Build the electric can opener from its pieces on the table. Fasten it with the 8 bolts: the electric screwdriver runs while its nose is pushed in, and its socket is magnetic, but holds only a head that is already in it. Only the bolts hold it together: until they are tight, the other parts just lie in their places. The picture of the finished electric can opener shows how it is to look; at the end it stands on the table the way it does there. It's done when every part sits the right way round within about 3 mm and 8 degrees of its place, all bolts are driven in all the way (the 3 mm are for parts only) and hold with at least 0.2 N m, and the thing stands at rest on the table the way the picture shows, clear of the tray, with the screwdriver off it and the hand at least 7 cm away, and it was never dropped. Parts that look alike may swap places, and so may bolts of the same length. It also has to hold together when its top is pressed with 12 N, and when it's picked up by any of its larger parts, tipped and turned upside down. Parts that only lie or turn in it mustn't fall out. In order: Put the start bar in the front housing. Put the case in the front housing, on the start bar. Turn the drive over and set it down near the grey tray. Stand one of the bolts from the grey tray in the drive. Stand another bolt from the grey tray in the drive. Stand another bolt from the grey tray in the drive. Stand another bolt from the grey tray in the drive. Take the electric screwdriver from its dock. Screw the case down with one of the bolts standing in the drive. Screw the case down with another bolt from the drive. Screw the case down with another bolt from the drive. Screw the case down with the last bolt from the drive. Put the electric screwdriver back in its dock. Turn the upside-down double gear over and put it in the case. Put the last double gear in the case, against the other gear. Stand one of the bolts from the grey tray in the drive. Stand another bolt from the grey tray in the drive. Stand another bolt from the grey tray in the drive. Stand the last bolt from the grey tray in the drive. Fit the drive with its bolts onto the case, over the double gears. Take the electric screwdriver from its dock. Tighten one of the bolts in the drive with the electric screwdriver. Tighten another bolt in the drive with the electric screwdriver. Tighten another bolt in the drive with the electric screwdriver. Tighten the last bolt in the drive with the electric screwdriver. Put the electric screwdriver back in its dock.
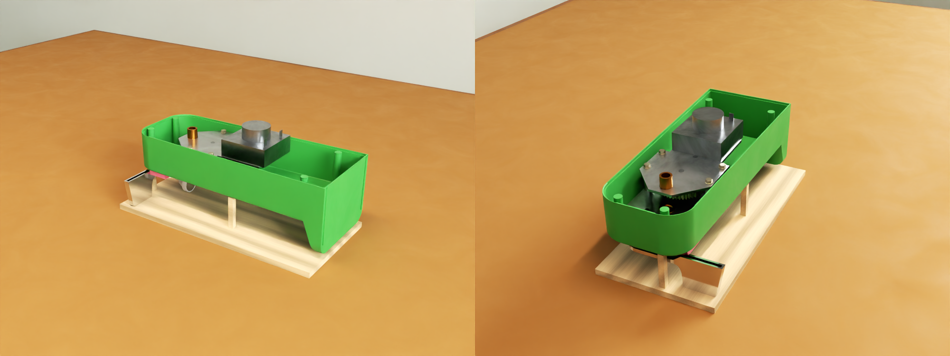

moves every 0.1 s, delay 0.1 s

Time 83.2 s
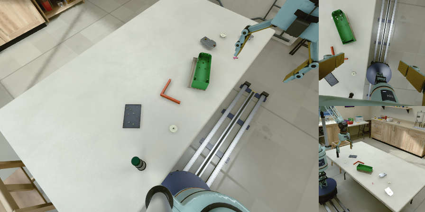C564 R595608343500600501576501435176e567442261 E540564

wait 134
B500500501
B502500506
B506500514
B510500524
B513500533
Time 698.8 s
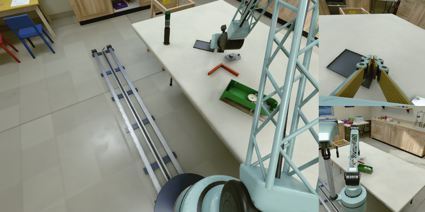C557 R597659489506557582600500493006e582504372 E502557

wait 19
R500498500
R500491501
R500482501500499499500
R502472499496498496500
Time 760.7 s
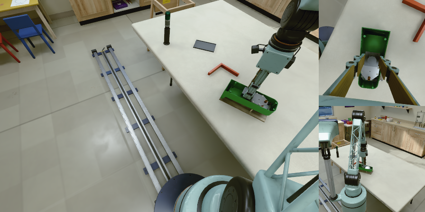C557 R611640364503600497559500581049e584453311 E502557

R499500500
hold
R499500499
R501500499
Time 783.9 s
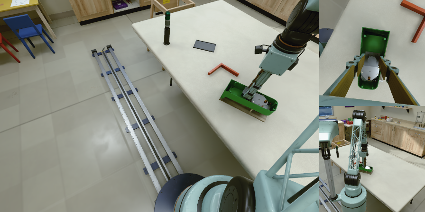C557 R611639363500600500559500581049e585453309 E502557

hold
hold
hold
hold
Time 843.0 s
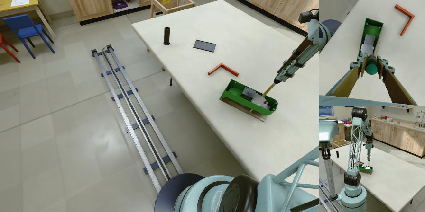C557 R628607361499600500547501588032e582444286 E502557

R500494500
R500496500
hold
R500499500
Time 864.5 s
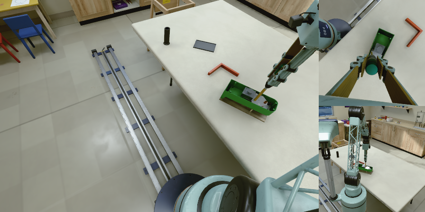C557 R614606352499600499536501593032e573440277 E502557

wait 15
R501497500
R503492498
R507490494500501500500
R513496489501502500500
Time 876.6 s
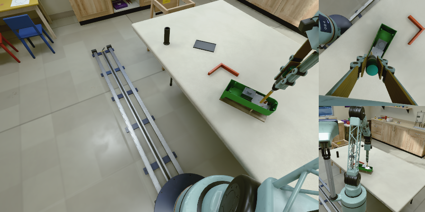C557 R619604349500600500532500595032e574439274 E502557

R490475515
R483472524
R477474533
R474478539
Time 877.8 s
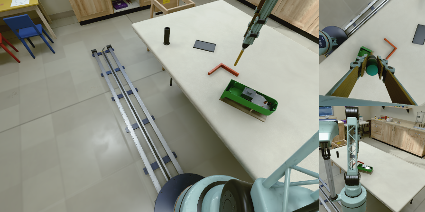C557 R587584393501600499532501595032e565443292 E502557

R469495544
R470496545
R471497546
R471498545
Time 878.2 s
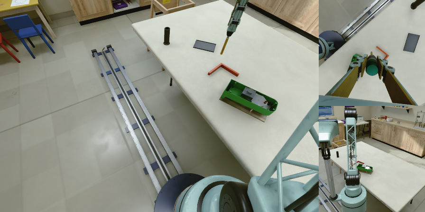C557 R575582411500600499532501595032e562448305 E502557

R470498543
R469498542
R469500542
R469501543502500500500
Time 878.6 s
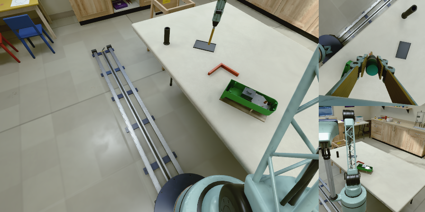C557 R562581428500600499532501595032e557454319 E502557

R469500544
R469500545
R470502545
R470503544
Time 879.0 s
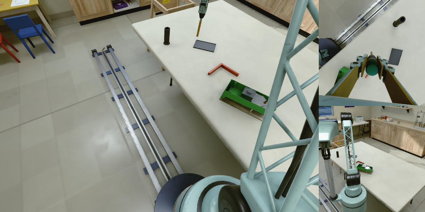C557 R549581446500600499532501595032e552464334 E502557

R470503544
R469504544
R468506544
R469506545
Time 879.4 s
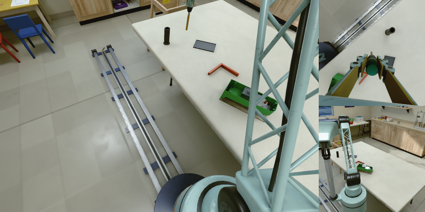C557 R538582462500600499532501595032e547473346 E502557

R470507545
R471509544
R470512544
R470514543
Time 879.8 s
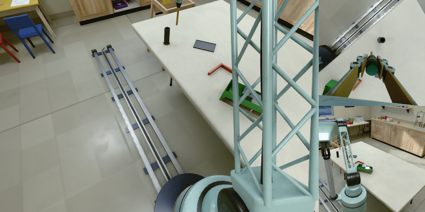C557 R524585482500600499532501595032e538494367 E502557

R473517540
R478519533
R484522524
R491521514
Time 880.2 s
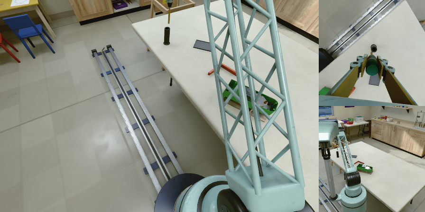C557 R514593496500600499532500595032e532515380 E502557

R497516506
R500509501
hold
R500499500501500500500
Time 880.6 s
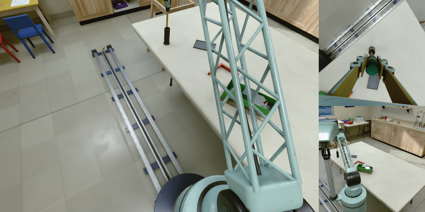C557 R513598497500600501532500595032e532516381 E502557

hold
R500499500
hold
hold
hold
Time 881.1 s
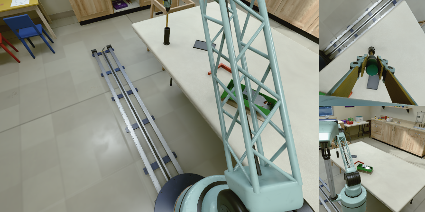C557 R513598497500600501532499595032e532516381 E502557

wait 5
R500505500
R501513499
R500524500
R500531500
R499537501
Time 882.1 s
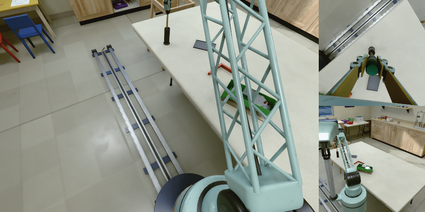C557 R513605498500600501532499595032e532516381 E502557

R499539500
R500535500
R501529500
R501520500
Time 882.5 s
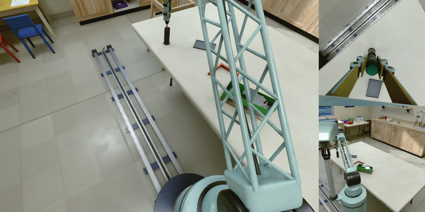C557 R513621498500600501532499595032e532519382 E502557

R500512499
R500507499
R500505500
R500506500
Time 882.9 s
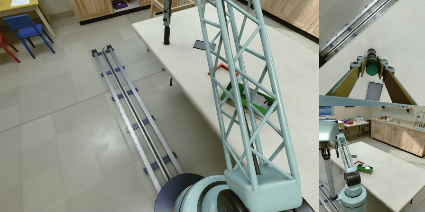C557 R514626498500600501532499595032e532519383 E502557

R500504500
hold
hold
hold
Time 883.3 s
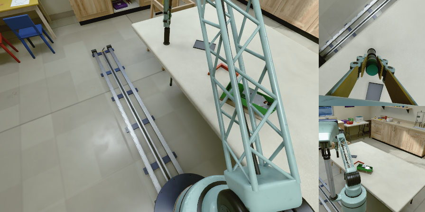C557 R514627498500600501532499595032e532520383 E502557

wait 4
R499501501500500500515
hold
hold
R499501500501500501500
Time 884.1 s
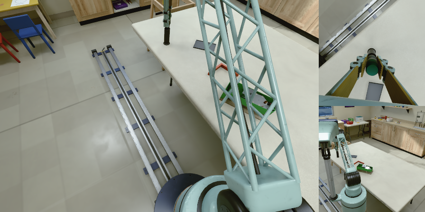C557 R514628498501600501532499595037e531521383 E502557

hold
hold
hold
hold
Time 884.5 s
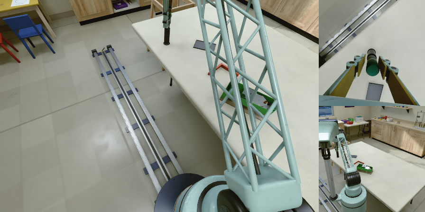C557 R514628498500600501532499595048e532519383 E502557

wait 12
R500494500
R500485500
R499472500
R499463500
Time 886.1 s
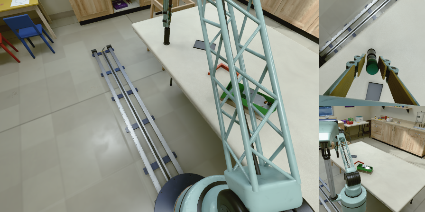C557 R514624498500600502532499595048e532518382 E502557

R500459501
R501458501
R501465501
R500474499
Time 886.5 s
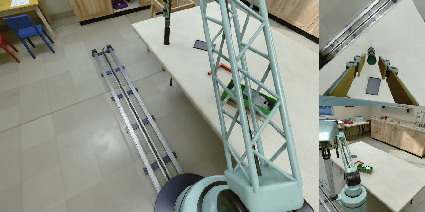C557 R514607498500600502532498595048e532515380 E502557

R500487499
R500495499
hold
hold
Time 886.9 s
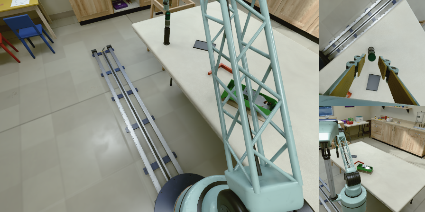C557 R514602498500600502532499595048e532515380 E502557

hold
hold
hold
hold
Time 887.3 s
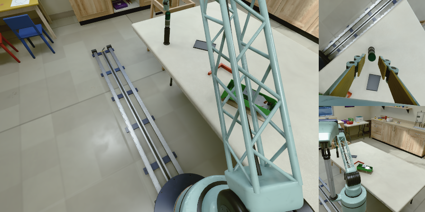C557 R514602498500600501532499595048e532515380 E502557

hold
hold
hold
hold
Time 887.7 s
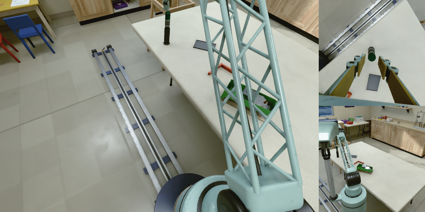C557 R514602498500600501532499595048e532515380 E502557

hold
hold
hold
hold
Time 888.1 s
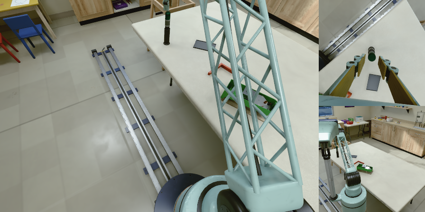C557 R514602498500600501532499595048e532515380 E502557

done
